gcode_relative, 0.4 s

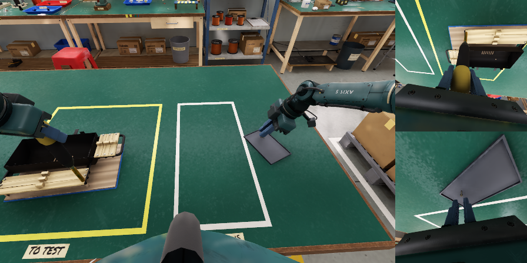R 592 -273 35, 17 39 -90, -98 15 -12, 12. L 421 304 225, 43 -8 -90, 18 98 0, 35. Base. Camera 110 -5 534, 70 -4 -71, -6 -100 0

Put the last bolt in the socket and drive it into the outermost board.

T1 G91 G1 X-0.6 Y-2.2 Z0.5 A-11.4 B-5.7 C31.2 S12.2
T2 G91 G1 X0.0 Y0.0 Z0.0 A0.0 B0.0 C0.0 S0.1
